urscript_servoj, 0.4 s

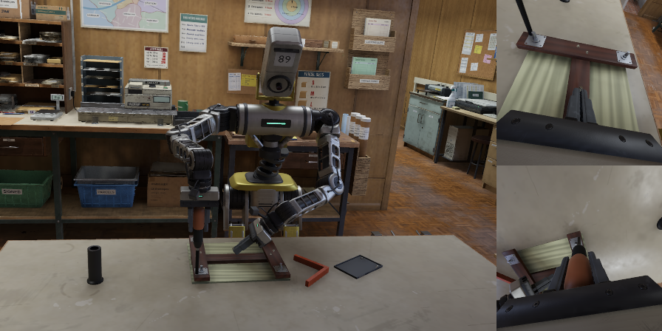R joints 81 33 -75 51 78 -94 15, 588 -310 946, 0 0 -100, 1 -100 0, 34. L joints 44 -2 -59 60 -107 55 -56, 456 -171 806, -2 -75 -67, -100 3 0, 2. Torso joints 422. Base. Camera 1874 -374 1515, -95 15 -28, 14 99 6
servoj([1.4171, 0.5838, -1.3014, 0.8822, 1.3575, -1.6319, 0.2675]) # right
rq_move(176) # right
servoj([0.7696, -0.0388, -1.0246, 1.0388, -1.8611, 0.9670, -0.9726]) # left
rq_move(251) # left
set_torso([0.422])
set_base([0.000, 0.000, 0.0000])

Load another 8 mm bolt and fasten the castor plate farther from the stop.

servoj([1.4091, 0.5803, -1.3026, 0.8722, 1.3585, -1.6243, 0.2678]) # right
rq_move(198) # right
servoj([0.7585, -0.0512, -1.0267, 0.9985, -1.8532, 0.9479, -1.0079]) # left
rq_move(255) # left
set_base([0.000, 0.000, 0.0002])
